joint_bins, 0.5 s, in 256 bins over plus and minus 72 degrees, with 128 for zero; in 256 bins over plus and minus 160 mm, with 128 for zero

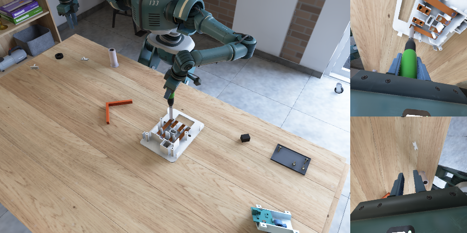R joints 115 76 -92 125 -72 104 127, 329 -310 266, -1 1 -100, -97 -26 0, 24. L joints 73 81 -66 109 -74 87 127, 399 343 192, 5 -33 -94, 99 15 0, 34. Torso joints 340. Base. Camera 1104 867 1027, -55 -38 -75, -57 82 0

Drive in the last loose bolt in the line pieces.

128 128 128 128 128 128 128 56 127 128 127 128 127 127 127 0 128 128 128 128
